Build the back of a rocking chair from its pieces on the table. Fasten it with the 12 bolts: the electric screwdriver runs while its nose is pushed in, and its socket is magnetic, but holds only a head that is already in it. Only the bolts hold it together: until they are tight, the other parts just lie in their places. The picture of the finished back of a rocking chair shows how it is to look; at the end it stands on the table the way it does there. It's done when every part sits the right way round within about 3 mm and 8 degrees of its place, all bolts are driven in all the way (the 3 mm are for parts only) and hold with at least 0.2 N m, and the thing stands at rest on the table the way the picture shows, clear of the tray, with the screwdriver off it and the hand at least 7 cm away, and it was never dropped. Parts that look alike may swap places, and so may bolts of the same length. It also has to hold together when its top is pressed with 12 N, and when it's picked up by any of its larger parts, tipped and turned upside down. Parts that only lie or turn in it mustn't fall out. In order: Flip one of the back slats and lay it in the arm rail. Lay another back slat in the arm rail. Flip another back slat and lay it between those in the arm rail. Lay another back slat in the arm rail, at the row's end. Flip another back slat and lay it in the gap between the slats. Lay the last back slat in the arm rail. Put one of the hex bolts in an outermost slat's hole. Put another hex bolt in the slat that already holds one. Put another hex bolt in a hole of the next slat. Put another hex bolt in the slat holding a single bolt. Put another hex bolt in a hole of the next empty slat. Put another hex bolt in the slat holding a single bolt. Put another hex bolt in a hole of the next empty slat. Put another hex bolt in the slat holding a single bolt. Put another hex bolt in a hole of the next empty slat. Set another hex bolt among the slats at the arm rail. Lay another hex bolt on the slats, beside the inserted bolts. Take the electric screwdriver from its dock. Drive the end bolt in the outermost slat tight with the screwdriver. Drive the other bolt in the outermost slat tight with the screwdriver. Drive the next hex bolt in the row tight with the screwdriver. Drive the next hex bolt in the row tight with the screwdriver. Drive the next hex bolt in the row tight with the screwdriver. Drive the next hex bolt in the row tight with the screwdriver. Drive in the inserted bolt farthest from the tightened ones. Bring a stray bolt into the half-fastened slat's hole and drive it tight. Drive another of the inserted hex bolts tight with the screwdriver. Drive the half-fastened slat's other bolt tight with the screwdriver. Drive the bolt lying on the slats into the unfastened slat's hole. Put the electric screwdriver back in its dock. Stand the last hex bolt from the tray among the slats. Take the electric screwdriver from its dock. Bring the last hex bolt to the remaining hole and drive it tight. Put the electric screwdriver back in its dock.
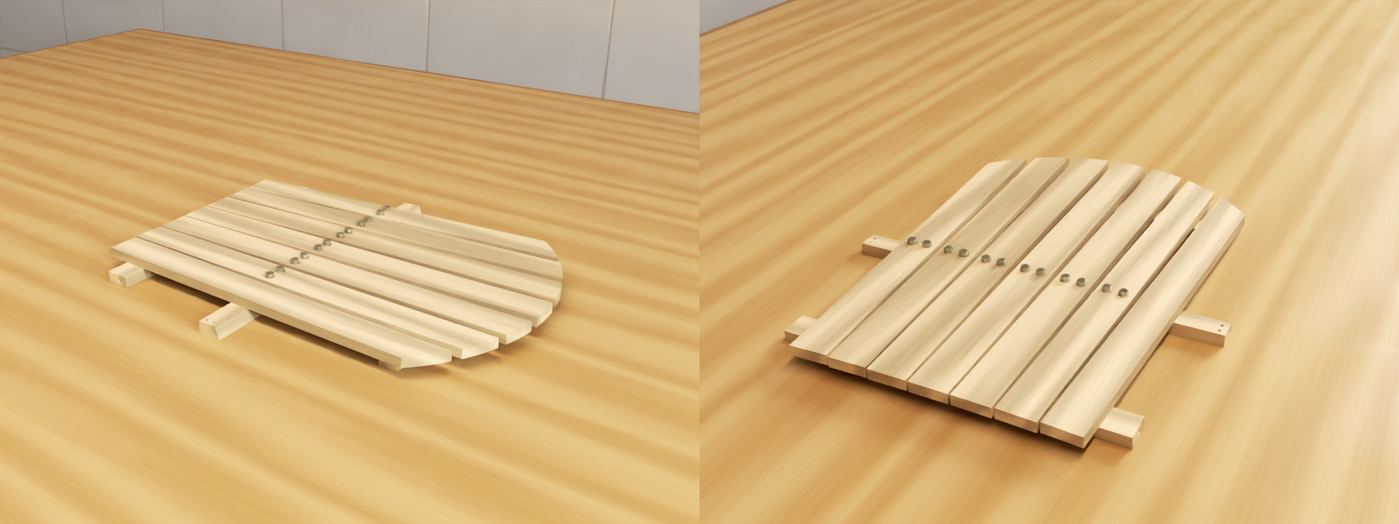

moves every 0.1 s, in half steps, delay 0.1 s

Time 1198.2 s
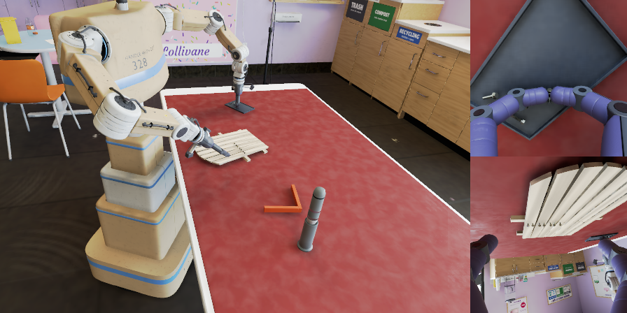C534 R491662511542565564428481566110t500436646i500563647e430592426 L515688657500600500503500400001t500510630i500492631e476579666

L496472501i500507496
Lt500496497
hold
L499496498
hold
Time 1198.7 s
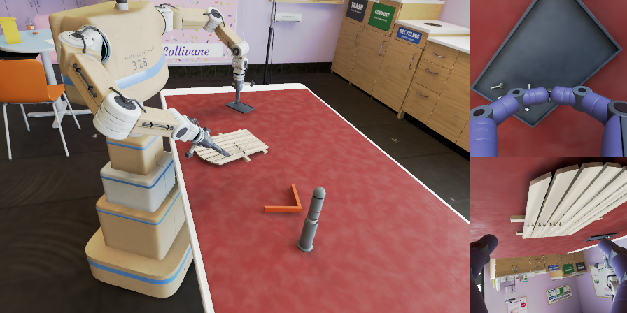C534 R491662511542565564428481566110t500436646i500563647e430592426 L514683658500600500503500400001t500510630i500492631e475576668

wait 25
L497496497500498500500
L498496493500496500500
L498496491498490500500
L497494487497484497500
L496494484495478497500
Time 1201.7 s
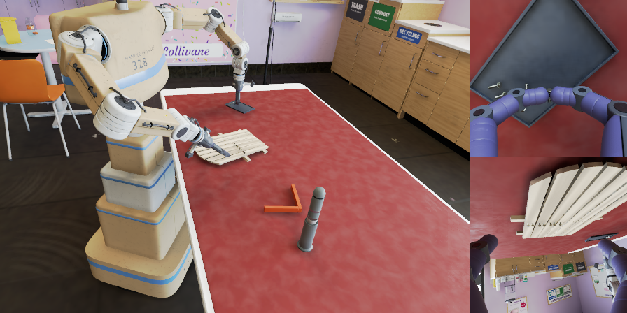C534 R491662511542565564428481566110t500436646i500563647e430592426 L514683657500600500506500400001t500510630i500492631e475576668

L497494481493474496500
L497494481492472498500
L497494479492472498500
L497496479492472498500
L497496481492472498500
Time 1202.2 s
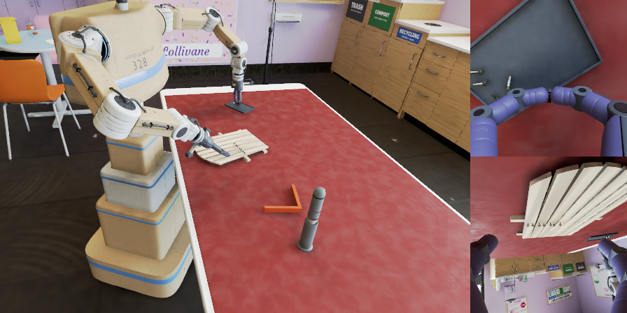C534 R491662511542565564428481566110t500436646i500563647e430592426 L514683652503600494529494404001t500510630i500492631e473577670

L495494480492472498500
L495494478490472498500
L497494479490472498500
L497494481492472500500
L497494481490472499500
